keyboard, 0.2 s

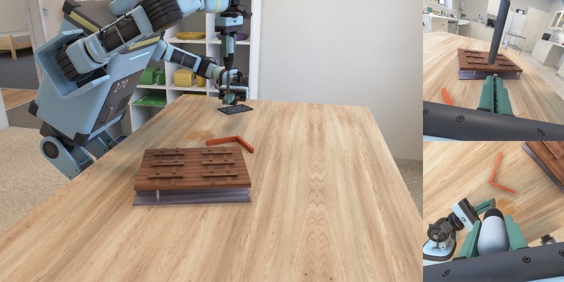R 59 195 1307, 0 100 0, -57 0 -82, 36. L 52 378 1323, -33 7 -94, -94 0 33, 2. Base. Camera 1286, 0 38 93, 100 1 0

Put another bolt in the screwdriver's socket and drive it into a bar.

R> a3 f3 w3 x36 L> z3
